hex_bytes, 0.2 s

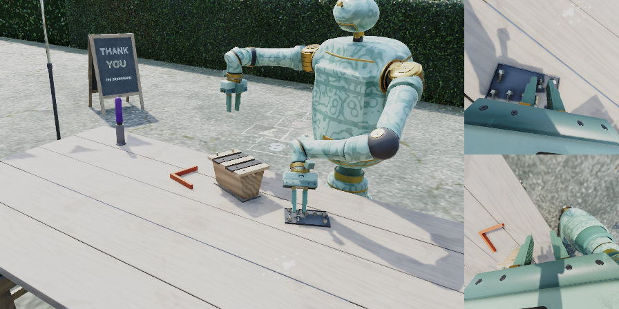R 23 456 1648, 0 100 0, 78 0 63, 34. L 248 653 1154, -4 79 -61, -100 0 6, 21. Base. Camera 692, 2 38 93, 100 -4 0

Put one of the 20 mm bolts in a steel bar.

800800800800800800B1D7D77FE82A800800800D01800800800
